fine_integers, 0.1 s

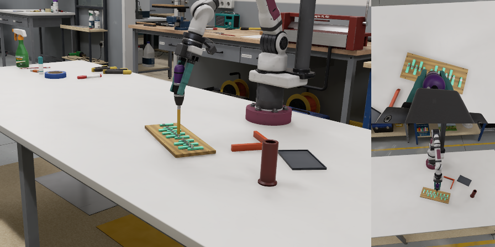R 452 -4 929, 33 -6 -94, -17 -99 0, 32. Camera 1346 1030 1213, -64 -71 -27, -75 66 2
45171,-377,92884,30552,-2610,5300,3239

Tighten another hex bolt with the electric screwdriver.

45170,-370,92843,30551,-2610,5303,2636
